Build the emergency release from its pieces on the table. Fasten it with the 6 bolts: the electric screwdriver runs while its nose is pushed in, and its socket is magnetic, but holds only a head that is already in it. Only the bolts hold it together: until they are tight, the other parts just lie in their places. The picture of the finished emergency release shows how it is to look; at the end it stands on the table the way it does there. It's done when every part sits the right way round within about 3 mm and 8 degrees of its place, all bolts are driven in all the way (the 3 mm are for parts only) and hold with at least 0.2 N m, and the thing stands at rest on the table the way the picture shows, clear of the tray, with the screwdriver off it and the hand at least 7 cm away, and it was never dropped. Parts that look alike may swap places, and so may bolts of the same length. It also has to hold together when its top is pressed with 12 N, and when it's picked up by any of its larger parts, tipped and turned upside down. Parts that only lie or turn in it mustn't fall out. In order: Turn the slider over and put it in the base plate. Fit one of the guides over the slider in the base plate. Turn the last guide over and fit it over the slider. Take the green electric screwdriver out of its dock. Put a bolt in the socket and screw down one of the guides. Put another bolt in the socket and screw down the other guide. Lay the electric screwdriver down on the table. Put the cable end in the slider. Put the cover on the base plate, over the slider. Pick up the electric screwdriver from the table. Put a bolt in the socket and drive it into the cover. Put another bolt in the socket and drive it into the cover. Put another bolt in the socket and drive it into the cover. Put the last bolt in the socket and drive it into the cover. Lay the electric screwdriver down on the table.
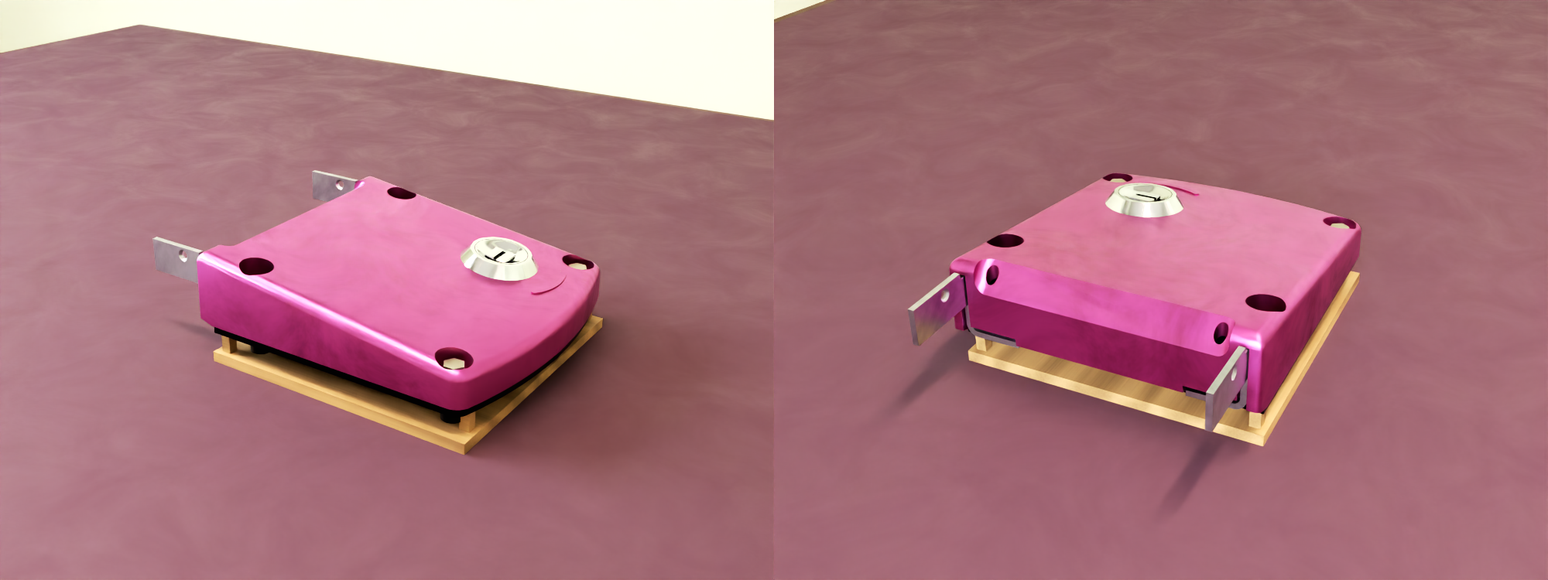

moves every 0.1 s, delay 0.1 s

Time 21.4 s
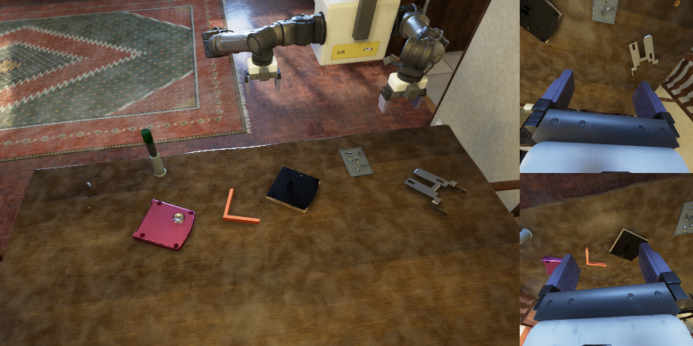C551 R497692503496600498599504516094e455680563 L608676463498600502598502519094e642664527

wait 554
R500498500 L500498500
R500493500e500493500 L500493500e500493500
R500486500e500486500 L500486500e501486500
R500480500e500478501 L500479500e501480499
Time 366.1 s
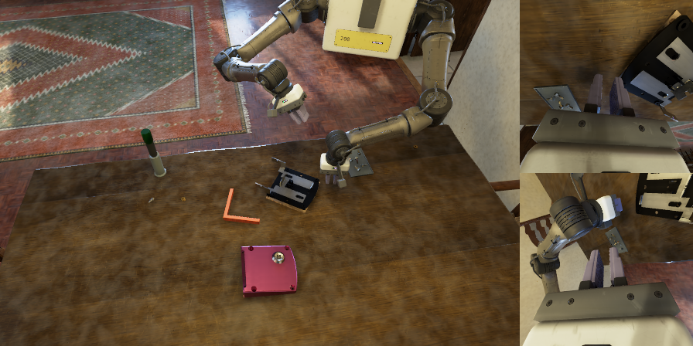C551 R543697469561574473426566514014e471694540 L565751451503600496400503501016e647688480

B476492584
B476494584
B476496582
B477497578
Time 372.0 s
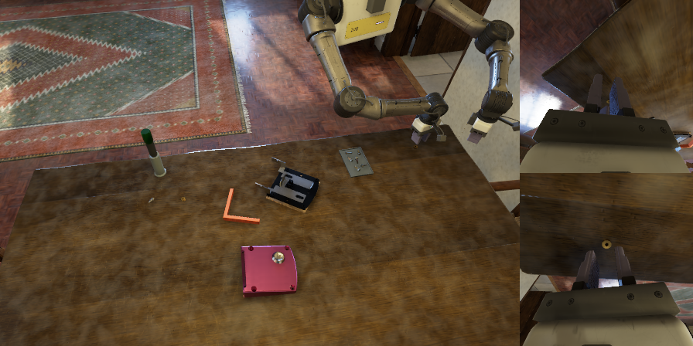C551 R663763510503600501409503459028e579710508 L700741487505600500443503418016e724681567

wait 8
R501502500
R501505500
R500513499
R499520498
R498522498
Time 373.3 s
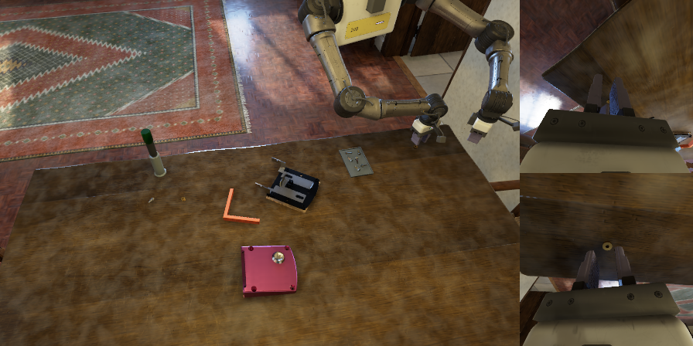C551 R663765510503600501409503459028e580710509 L700741487505600500443503418016e724681567

R499518499
R500512499
R500506500
R500502500
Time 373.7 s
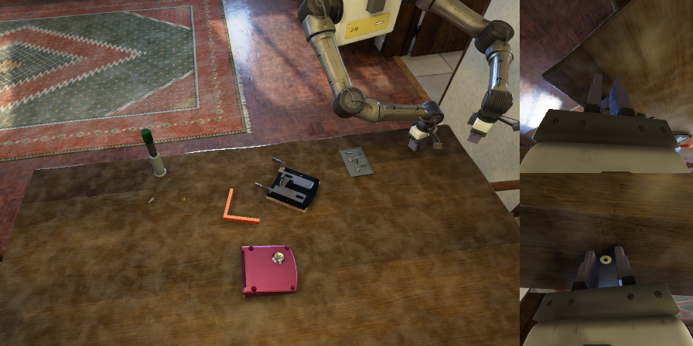C551 R663773510503600502409503459028e580713511 L700741487505600500443503418016e724681567

hold
R500500500500501501480
R500500500
R500500500500500500500
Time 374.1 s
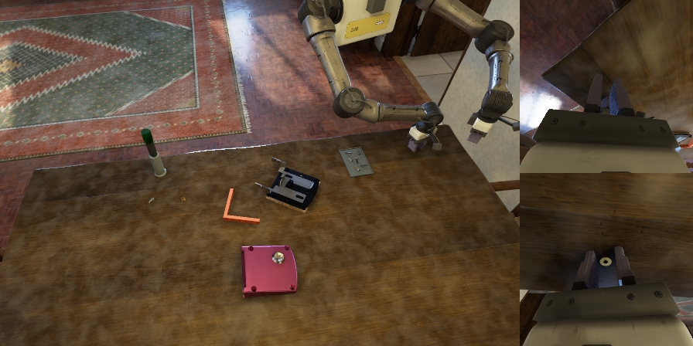C551 R663773510502600501409503459028e580713511 L700741487505600500443503418016e724681567

hold
hold
hold
hold
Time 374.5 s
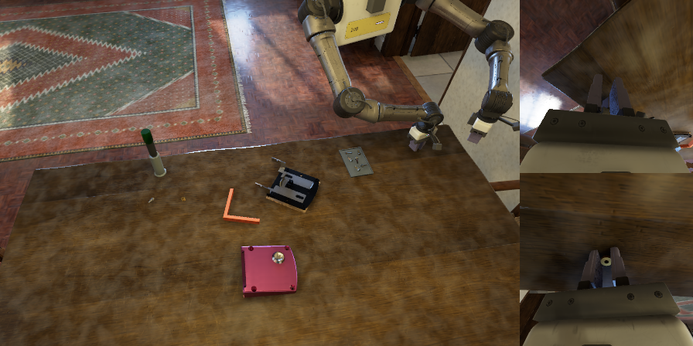C551 R663773510503600501409503459016e580713511 L700741487505600500443503418016e724681567

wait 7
R500499500
R500497499
R500491499
R500484499
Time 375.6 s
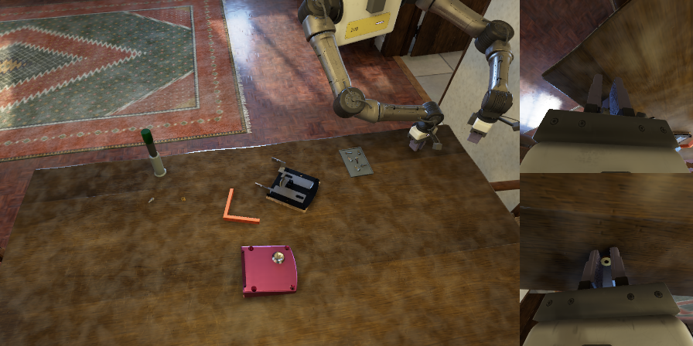C551 R663773509503600501409503459016e580713511 L700741487505600500443503418016e724681567

R500480500
R500480500
R500485500
R500491500
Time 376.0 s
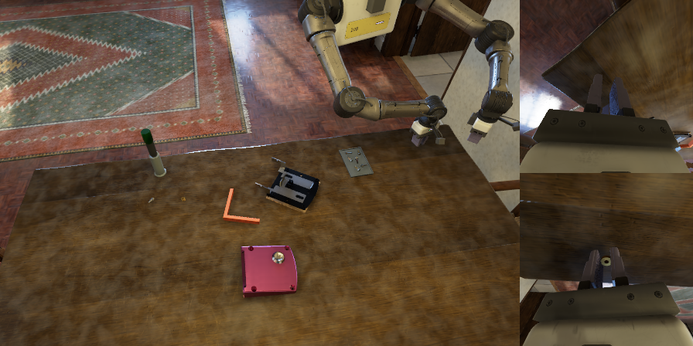C551 R663765509503600501409503459016e579710509 L700741487505600500443503418016e724681567

R500496500
hold
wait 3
B500500499
B502499493
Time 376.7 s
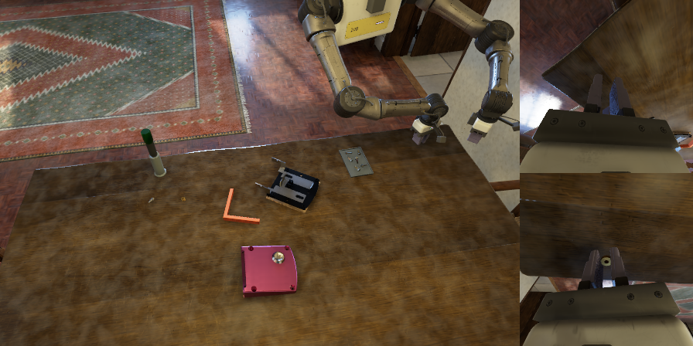C551 R663763509503600501409503459016e579710508 L700741487505600500443503418016e724681567

B506498482
B511497469
B515496458
B519495448
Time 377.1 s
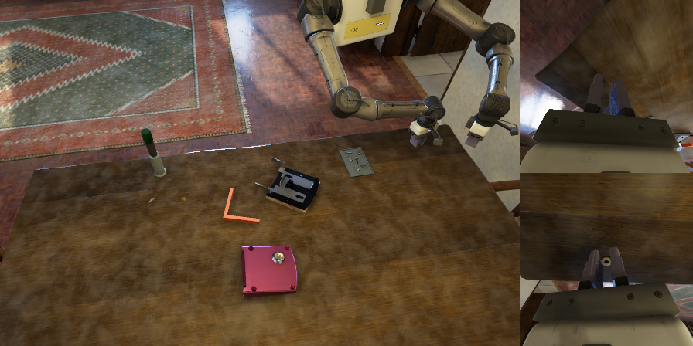C551 R658763504503600501407503464016e575710507 L694741481505600500439503421016e722681559

B522496439
B525496432
B528497426
B530498422
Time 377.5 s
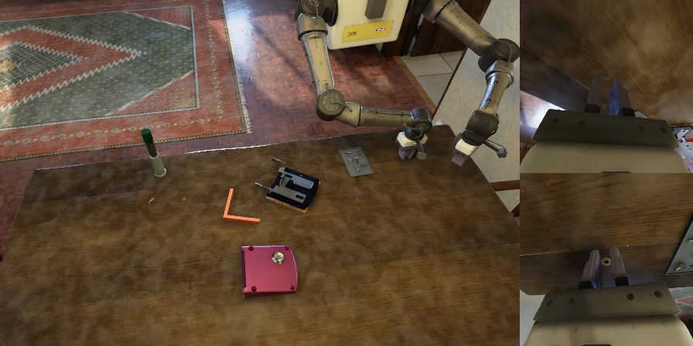C551 R640763486503600501402503480016e558710503 L672741457505600499426503432016e713681530

B531500419
R500500500 B531501418
B530503419
B529505423
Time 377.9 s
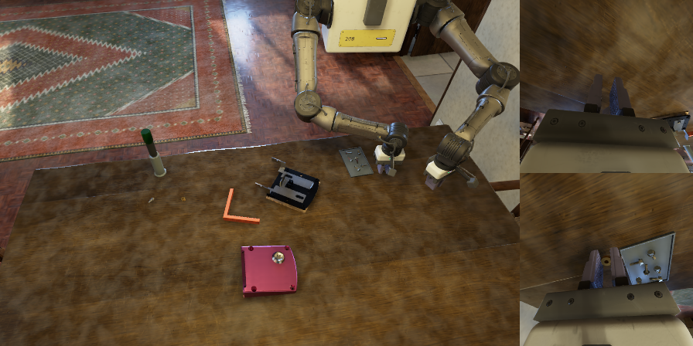C551 R614763467503600500400503503016e539710503 L638741431505600498413503451016e695681493

B526506428
B524507434
B520507442
B516507452
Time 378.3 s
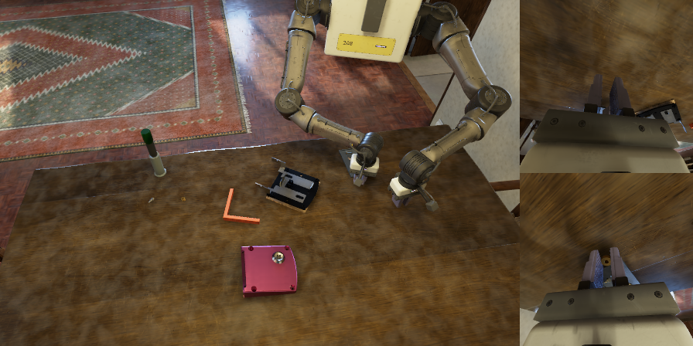C551 R589763456503600499403503524016e523710507 L605741416504600497404503471016e674681464

B512506462
B509504473
B505502484
hold
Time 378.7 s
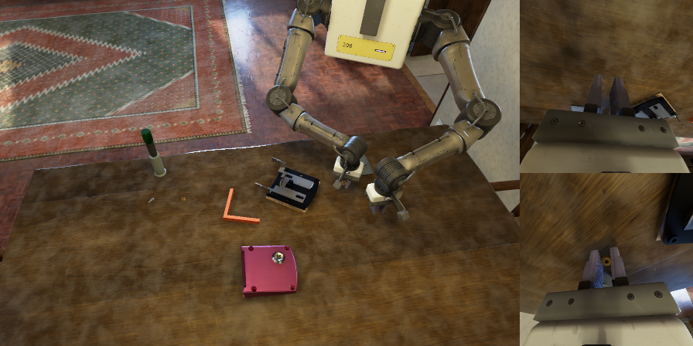C551 R576763452503600499407503535016e516710510 L587741411504600497402503482016e661681450

hold
hold
hold
hold
